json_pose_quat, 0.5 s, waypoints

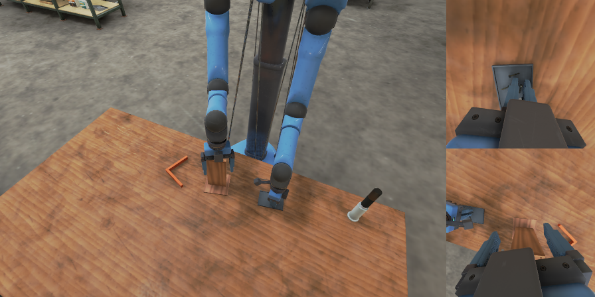R 607 38 984, 15 9 -99, 54 -84 1, 94. L 532 277 776, 1 4 -100, 100 -1 1, 13. Base. Camera 1073 289 1724, -59 -29 -76, -43 90 -1
{"right": {"position": [0.607, 0.038, 0.984], "rotation": [0.021, -0.956, -0.282, -0.084], "gripper": 0.094}, "left": {"position": [0.532, 0.277, 0.776], "rotation": [0.008, -0.711, -0.703, -0.017], "gripper": 0.013}, "base": [0.000, 0.000, 0.000]}

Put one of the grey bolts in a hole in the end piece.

{"left": {"position": [0.532, 0.277, 0.775], "gripper": 0.000}}
